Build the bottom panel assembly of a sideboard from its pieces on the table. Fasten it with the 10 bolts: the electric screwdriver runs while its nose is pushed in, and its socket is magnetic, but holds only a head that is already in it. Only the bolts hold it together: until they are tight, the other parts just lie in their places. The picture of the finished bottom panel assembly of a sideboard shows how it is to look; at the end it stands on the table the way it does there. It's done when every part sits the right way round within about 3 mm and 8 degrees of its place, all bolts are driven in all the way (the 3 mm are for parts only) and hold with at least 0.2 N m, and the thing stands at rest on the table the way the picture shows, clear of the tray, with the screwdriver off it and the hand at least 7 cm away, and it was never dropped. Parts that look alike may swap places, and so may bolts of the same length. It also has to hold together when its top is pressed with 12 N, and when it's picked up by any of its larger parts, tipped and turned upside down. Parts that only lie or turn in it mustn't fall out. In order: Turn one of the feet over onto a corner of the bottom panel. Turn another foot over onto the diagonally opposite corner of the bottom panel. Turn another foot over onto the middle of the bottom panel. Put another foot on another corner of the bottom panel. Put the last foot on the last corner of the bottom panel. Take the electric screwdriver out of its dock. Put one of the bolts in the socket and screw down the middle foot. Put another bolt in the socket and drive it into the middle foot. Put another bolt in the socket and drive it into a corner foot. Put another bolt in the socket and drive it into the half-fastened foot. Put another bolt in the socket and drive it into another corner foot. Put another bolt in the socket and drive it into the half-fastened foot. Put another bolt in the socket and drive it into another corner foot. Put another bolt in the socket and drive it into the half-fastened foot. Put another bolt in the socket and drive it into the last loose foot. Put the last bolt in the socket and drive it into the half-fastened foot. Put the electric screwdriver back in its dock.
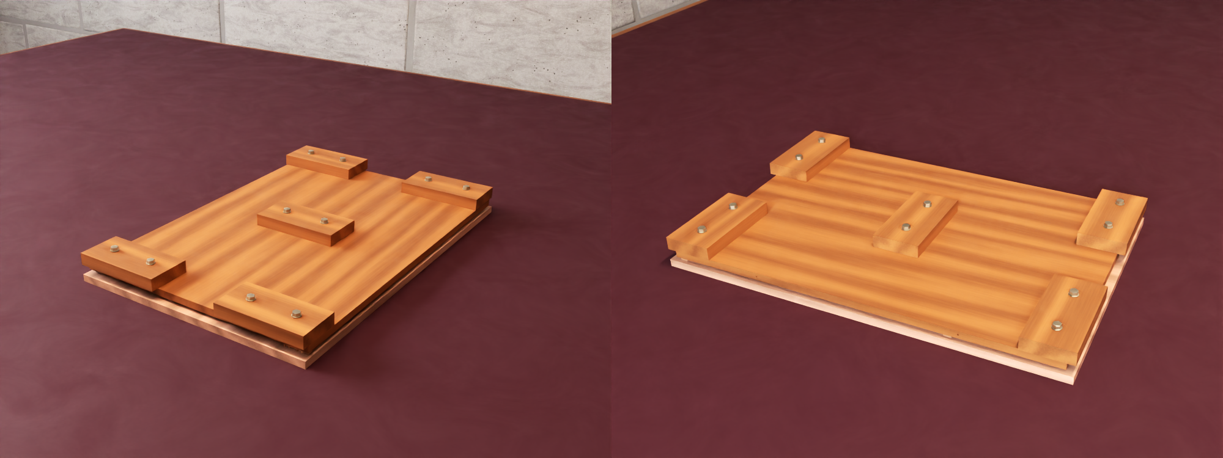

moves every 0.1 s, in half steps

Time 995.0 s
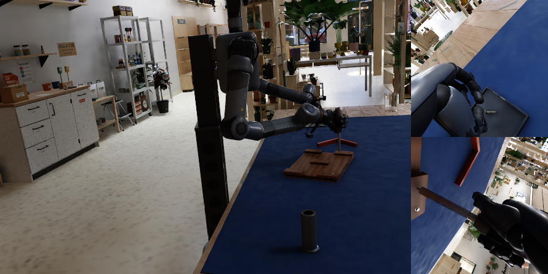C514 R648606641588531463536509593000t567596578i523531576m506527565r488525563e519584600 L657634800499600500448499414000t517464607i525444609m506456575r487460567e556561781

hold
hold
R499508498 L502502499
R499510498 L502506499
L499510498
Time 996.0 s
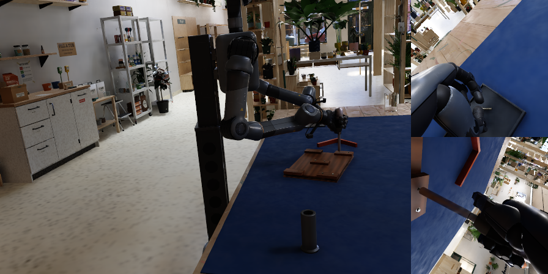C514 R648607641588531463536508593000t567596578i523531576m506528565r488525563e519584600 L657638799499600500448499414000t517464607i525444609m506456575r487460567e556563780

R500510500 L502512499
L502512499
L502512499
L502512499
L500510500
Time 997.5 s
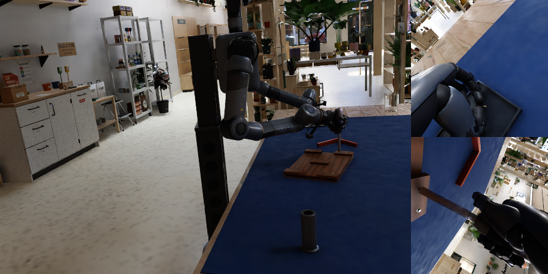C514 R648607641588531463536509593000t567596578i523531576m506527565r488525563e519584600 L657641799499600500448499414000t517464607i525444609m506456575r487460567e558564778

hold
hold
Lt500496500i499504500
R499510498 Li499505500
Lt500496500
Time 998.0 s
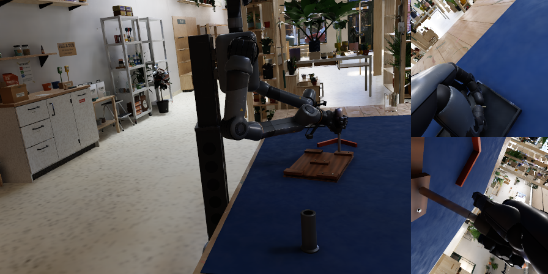C514 R648607641588530463536509593000t567596579i523531576m506527565r488525562e519584601 L657641799499600500448499414000t517461607i524447609m506456575r487460567e558564778

Lt501500500i500501500
Lt501498499i500502499m500500499r500500499
Lt501497498i500503498m500500497r500500497
R498510501
Lm500500497r500500497
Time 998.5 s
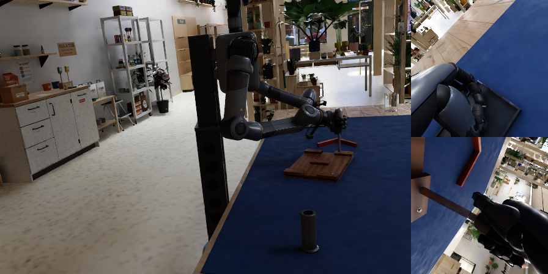C514 R648608641588530463536508593000t567596579i523531576m506527565r488525562e519584601 L657641799499600500448499414000t517460607i524448609m506456573r487459564e558564778

L500502500m500500497r500500497
Lm500500497
Lm500500497r500499498
R498510501 Le491524478
hold
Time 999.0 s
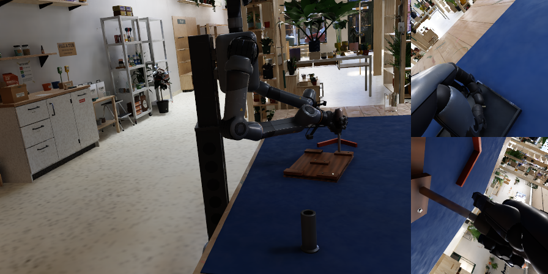C514 R648608641588530463536509593000t567596579i523531576m506527565r488525562e519584601 L657641799499600500448499414000t517460607i524448609m506456568r487459561e557566776

hold
hold
hold
R498510501
hold
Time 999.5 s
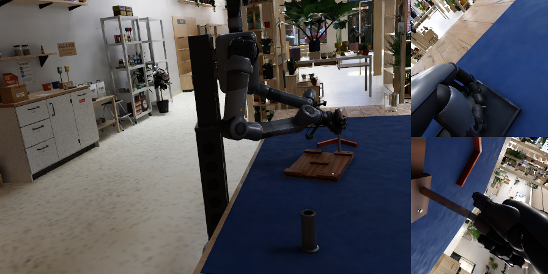C514 R648608641588530463536509593000t567596579i523531576m506527565r488525562e519585601 L657642799499600500448499414000t517460607i524448608m506456568r487459561e557567775

hold
hold
hold
R498510501
hold
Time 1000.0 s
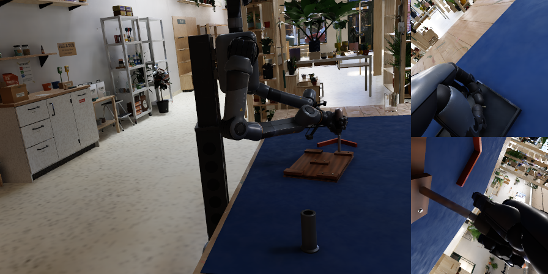C514 R648608641588530463536509593000t567595579i523531576m506528565r488525563e519585601 L657642799499600500448499414000t517460607i524449608m506456568r487459561e557567775

hold
hold
R498510501
hold
hold
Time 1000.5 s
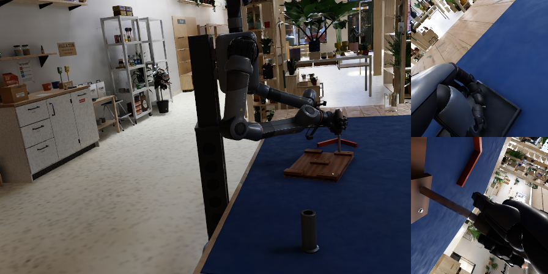C514 R648608641588530463536509593000t567595579i523531576m506527565r488525563e519585601 L657642799499600500448499414000t517460607i524448608m506456568r487459561e557567775

Li500503498
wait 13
L502500499
R498508501 L501496497
R498504501 L499488498
L498480501
R500502506494500502500 L500472500t501498500
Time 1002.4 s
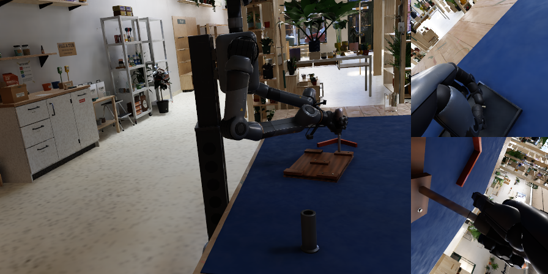C514 R648608641588530463536509593000t567595579i523531576m506527565r488525563e519584601 L657639799499600500448499414000t517460607i524449608m506456568r487459561e556567776

R501502515487500505500 L503470501
R505502524481500507500 L503478501
R507504529476502509500 L503490501
R508508531474502510500 L501496502
R508510531474500510500
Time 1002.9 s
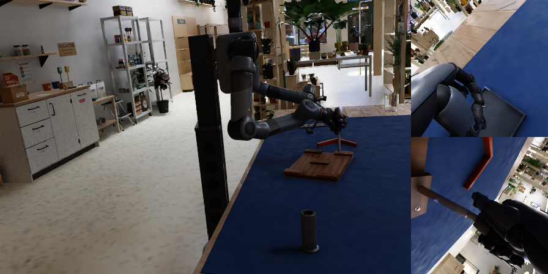C514 R650607646586528457536528589000t567595579i523531576m506527565r488525563e527586600 L657634799499600500448499414000t517460607i524448609m506456568r487459561e555566777

R508510531474500510500
R506510528476500509500
R504508522479502508500
R502506516485502506500
R502502510
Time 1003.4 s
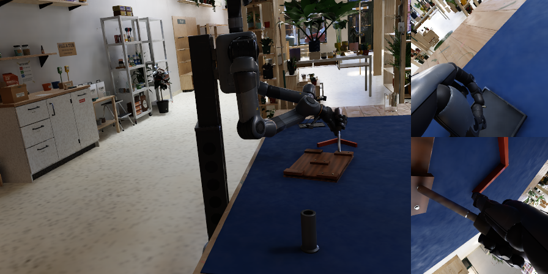C514 R652609652584523452533549581000t567595579i523531575m506527565r488525563e536587604 L657634799499600500448499414000t517460607i524448609m506456568r487459561e555566777

R500496504
R498490501
R498488501
R500490500500500500500
R500492500
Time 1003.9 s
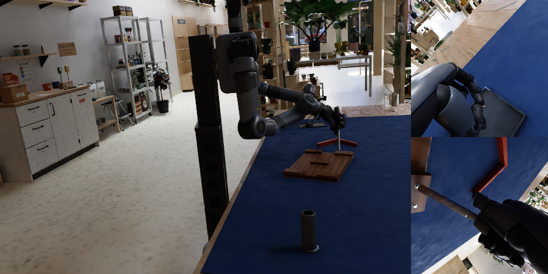C514 R651607653584523451533549580000t567595579i523531575m506527565r488525563e537587604 L657634799499600500448499414000t517460607i524448609m506456568r487459561e555566777

R500496500
hold
hold
hold
hold
hold
hold
hold
hold
hold
hold
hold
hold
hold
hold
hold
hold
hold
hold
hold
hold
hold
hold
hold
hold
hold
hold
hold
hold
hold
hold
hold
hold
hold
hold
hold
hold
Li500504497
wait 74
R500494500 L499498498498502501500
R500488500 L500498494497506503500
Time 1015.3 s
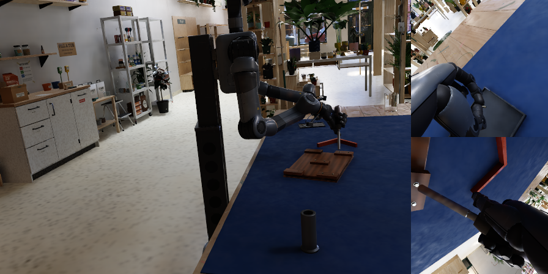C514 R652606653584523451533549580000t567595579i523531575m506527565r488525563e537587604 L657634799498600499447498415000t517460607i524448609m506456568r487459561e555565777

R501472502 L501494485496512506500
R501452504503500501500 L502488478494518511500
R505432509506498500500 L501486470490522514500
R507418512508498499500 L501484463487528518500
R509406518510496498500e546494491 L501484459488530520500
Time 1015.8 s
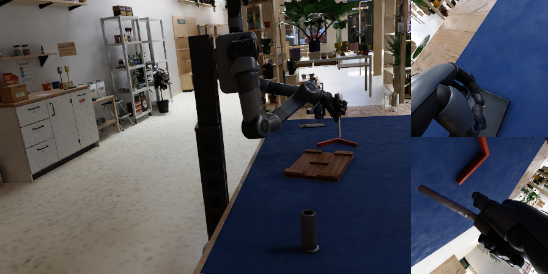C514 R653590655585524454532546583000t567595579i523531575m506527565r488525563e540587604 L657631791485599493432484428000t517460607i524448609m506456568r487459561e556563780

R510398526513496499500 L503482458488530520500
R515398528515496499500e560492507 L503484458486530520500
R520402531516494498500e573486500 L504486460486530518500
R525408538520492497500e577482499 L504488460486530518500
R527416543522492496500e577476499 L503486458488530520500
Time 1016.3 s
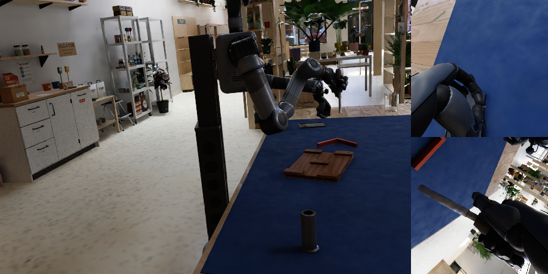C514 R658565664588528463528532591000t567595579i523531575m506527565r488525563e558584604 L658627779466593488420464452000t517460607i524448609m506456568r487459561e563559781

R529432549524492495500e571472496 L501484459487530518500
R530448551525492497500e563472497 L501486459487530516500
R530468544523492498500 L500486460486530514500
R528484534520492497500e522490502 L498486460485530512500
R522502524514494497500 L498486462484530508500
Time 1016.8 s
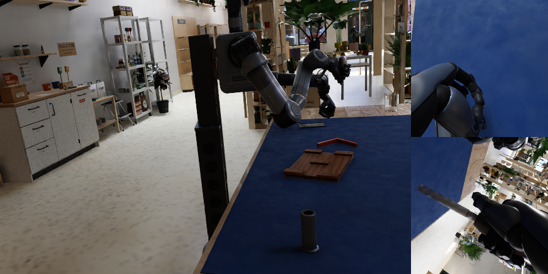C514 R666555676591532475523512597000t567595579i523531575m506527565r488525563e572578605 L657624768450586489416449481000t517460607i524449609m506456568r487459561e570557780

R511514513507496497500 L498486462482532505500
R504518505506498498500 L500486461483532500500
R500518500 L498486462482532498500
R500512500500498500500 L498486462482532498500
L501486463480532499500
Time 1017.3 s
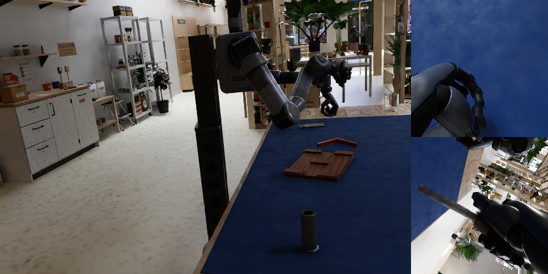C514 R667559678592531477521509597000t567595579i523531575m506527565r488525563e570579605 L657620758448585491415449516000t517460607i524449609m506456568r487459561e572556779

R500502500 L502486465480532497500
L500486466481532496500
L497486465481532496500
L497486465480532497500
L499488464480532497500
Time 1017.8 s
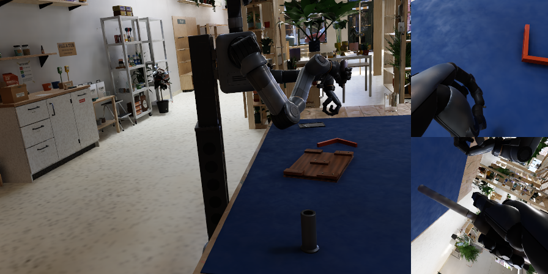C514 R667559678592531477521510597000t567595579i523531575m506527565r488525563e570579605 L657616748448585491424458549000t517460607i524449609m506456568r487459561e575557777

L500488466482530498500
L499486464481530496500
L496488463481530495500
L496486463479530491500
L496484463480528488500
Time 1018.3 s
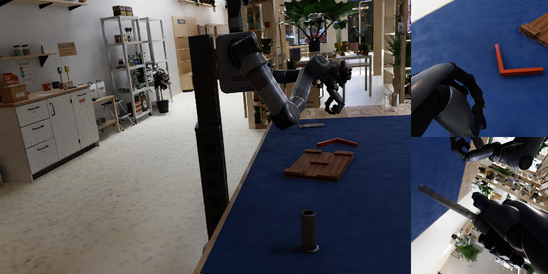C514 R667559678592531477521510597000t567595579i523531575m506527565r488525563e570579605 L657613738451587491440474575000t517460607i524449609m506456568r487459561e579558774

L497484465480526486500
L496486467479524484500
L496486467478522483500
L497486469478522481500
L497486469477522479500
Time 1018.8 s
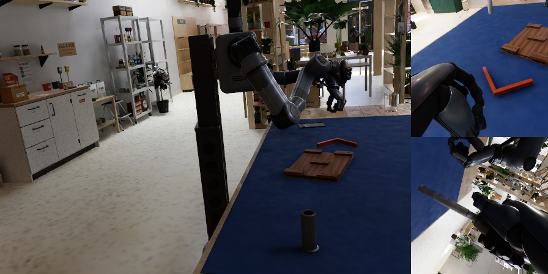C514 R667559678592531477521510597000t567595579i523531575m506527565r488525563e570579605 L656609730463591483456499590000t517460607i524449609m506456568r487459561e578560772

L495488470477522479500
L495488470478522481500
L496488472480522480500
L497488469479522478500
L496488467477522479500
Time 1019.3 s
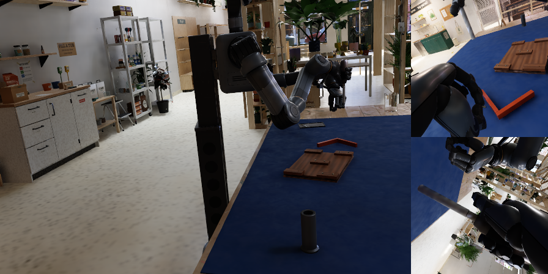C514 R667559678592531477521510597000t567595579i523531575m506527565r488525563e570579605 L656606721477593471478524594000t517460607i524449609m506456568r487459561e577563770

L497488469478522481500
L497488471478522481500
L498490473477522479500
L496490472479522478500
L496490472479518478500
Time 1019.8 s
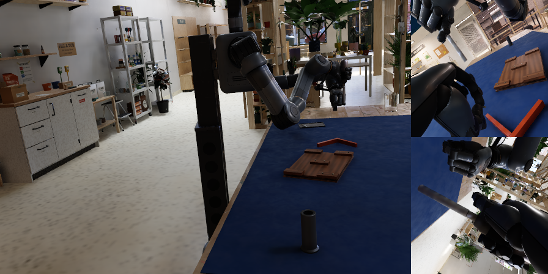C514 R667559678592531477521510597000t567595579i523531575m506527565r488525563e570579605 L655603713488589456504545589000t517460607i524449608m506456568r487459561e579566765

L496488472477516479500
L496490472478514476500
L496490472477512474500
L496490472477510474500
L496490472477506473500
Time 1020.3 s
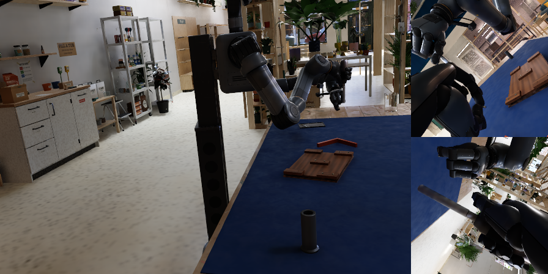C514 R667559678592531477521510597000t567595579i523531575m506527565r488525563e570579605 L655600705502579439526559577000t517460607i524449608m506456568r487459561e578570761

L496492472477504473500
L496494472475504473500e489514487
L496494472474506471500
L497490471476506471500
L499490470477504473500
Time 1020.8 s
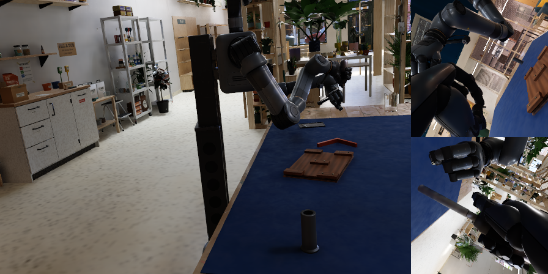C514 R667559678592531477521510597000t567595579i523531575m506527565r488525563e570579605 L655597697518560422546565561000t517460607i524449608m506456568r487459561e575574756

L497492471477504473500
L496494472477506473500
L497494471476506471500
L498494473474504471500
L498494473475504473500
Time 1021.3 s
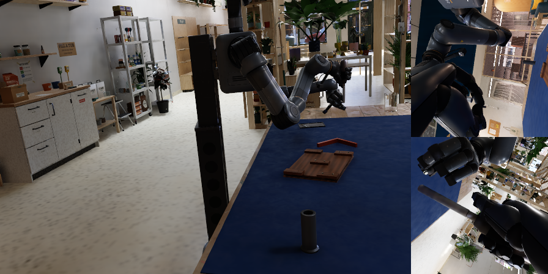C514 R667559678592531477521510597000t567595579i523531575m506527565r488525563e570579605 L655595689527535410565562544000t517460607i524449608m506456568r487459561e576577749

L498494473477506473500
L497494471477506473500
L498494473477504474500
L498494477481502477500
L498496484487502482500
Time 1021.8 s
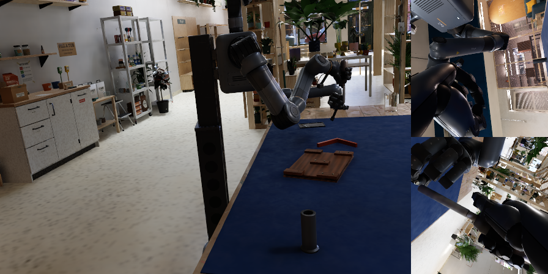C514 R667559678592531477521510597000t567595579i523531575m506527565r488525563e570579605 L654593682529510405580552530000t517460607i524449608m506456568r487459561e579577742

R498498501 L499498487491502488500
L500500494495502493500
hold
hold
hold
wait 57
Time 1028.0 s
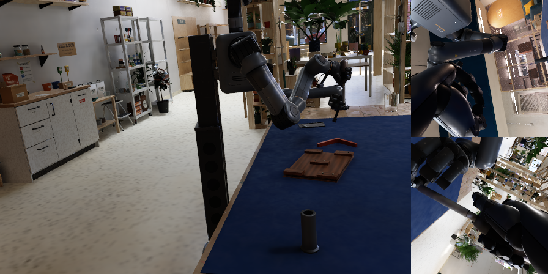C514 R667559678592531477521510597000t567595579i523531575m506527565r488525563e570579605 L655593681529506404583549528000t517460607i524449608m506456568r487459561e580577740

R497500499500502500500
R495500498501506497500
R490502497502510495500e487508505
R488502496501514491500e489506498
R489504494500516489500e490504495
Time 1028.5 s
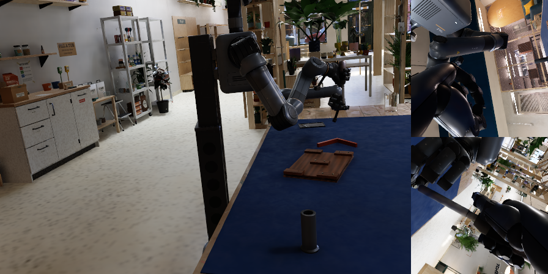C514 R665560676592526470529507595000t567595579i523531575m506527565r488525563e568580605 L654593681529506404583549528000t517460607i524449608m506456568r487459561e580577740

R489506494501514491500e490504497
R492506495502510495500
R496504500501504497500
R498502501
hold
